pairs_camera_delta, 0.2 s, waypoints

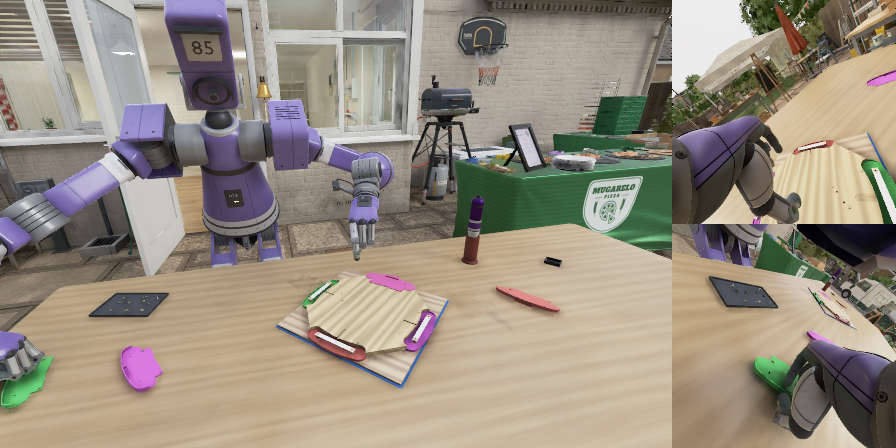R -608 295 575, 2 94 35, 90 -17 41, 4, tips 17 33 107, 18 60 107, 6 44 74, -10 40 66. L 51 69 714, 0 99 11, 12 -11 99, 41, tips 15 -8 118, 15 -86 119, 6 -43 74, -10 -40 66. Base. Camera 464, -3 -93 -36

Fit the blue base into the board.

R: position x=-2 y=+4 z=+1 rotation rx=-0.2 ry=-0.1 rz=+0.2 grip=-1 thumb thumb_x=+0 thumb_y=+0 thumb_z=+0 index index_x=+0 index_y=+0 index_z=+1 middle middle_x=+0 middle_y=+0 middle_z=+0 ring ring_x=+0 ring_y=+0 ring_z=+0 | L: position x=+0 y=-1 z=+0 grip=-1 thumb thumb_x=+0 thumb_y=+0 thumb_z=+0 index index_x=+0 index_y=+0 index_z=+0 middle middle_x=+0 middle_y=-1 middle_z=-1 ring ring_x=+0 ring_y=+0 ring_z=+0 | base forward=+0 left=+0 turn_left=+0.0
